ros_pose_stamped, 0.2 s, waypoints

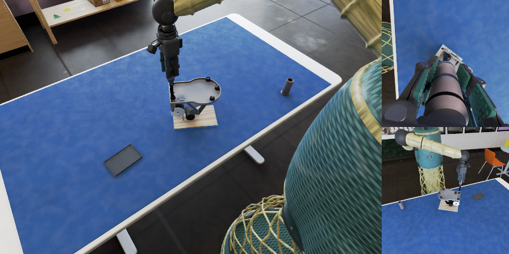R 680 282 360, 0 1 -100, 100 0 0, 34. Base. Camera -41 544 981, 55 -27 -79, -44 -90 0
pose: {position: {x: 0.6801, y: 0.2817, z: 0.3602}, orientation: {x: -0.706, y: -0.708, z: -0.001, w: 0.004}}
gripper: {position: 0.0336}
base: {forward: 0.0000, left: 0.0000, turn_left: 0.000}

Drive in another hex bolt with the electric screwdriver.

pose: {position: {x: 0.6721, y: 0.2846, z: 0.3512}, orientation: {x: -0.706, y: -0.708, z: -0.001, w: 0.004}}
gripper: {position: 0.0000}
